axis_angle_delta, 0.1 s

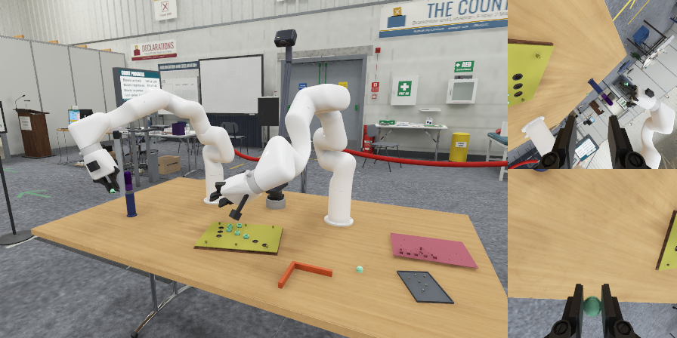R 564 -491 202, -16 36 -92, -35 85 39, 19. L 561 33 220, -3 -88 -48, 66 -38 65, 34. Camera 1371 569 547, -87 -44 -23, -45 89 -1

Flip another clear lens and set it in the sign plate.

right position: 1.6 5.3 0.5; rotation: 0.81 -0.56 0.15 6.5; gripper: 1.0
left position: 1.4 0.7 1.3; rotation: -0.80 -0.45 0.40 5.0
